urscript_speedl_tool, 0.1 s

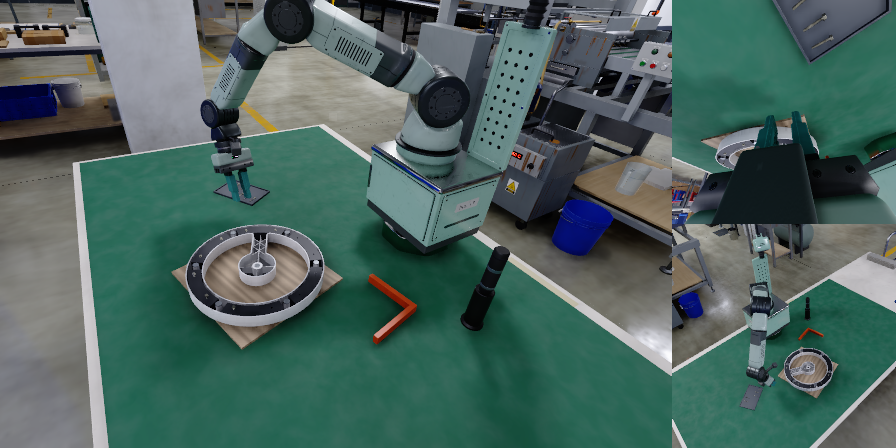R -228 541 868, 23 93 -30, 78 0 62, 23. Camera 616, 4 58 81, 100 -6 0

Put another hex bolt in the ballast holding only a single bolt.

speedl(in_tool([0.105, 0.036, -0.036, 0.22, -0.32, 0.57]), a=5)
rq_move(184)
